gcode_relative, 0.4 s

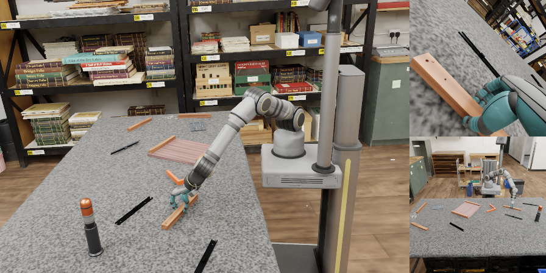R 485 329 16, 0 0 -100, 95 -32 0, 22, tips 13 22 104, 18 56 105, 3 57 105. Base. Camera 200 1428 743, 15 -92 -36, -99 -13 -6

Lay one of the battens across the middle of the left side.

G91 G1 X-0.1 Y-0.2 Z8.4 A0.0 B0.0 C0.0 S6.0
M100 (thumb) 0.5 2.0 -0.5
M100 (index) 0.0 -1.3 -0.6
M100 (middle) 0.0 -1.4 -0.4
